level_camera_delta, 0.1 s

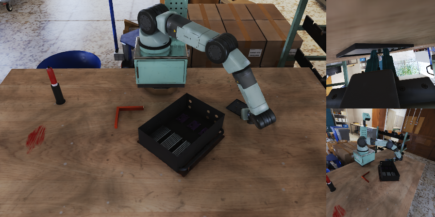R 396 875 941, -3 58 82, -100 0 -4, 12. Camera 897, 0 67 74, 100 0 0

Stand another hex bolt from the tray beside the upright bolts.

R500500500500500500496
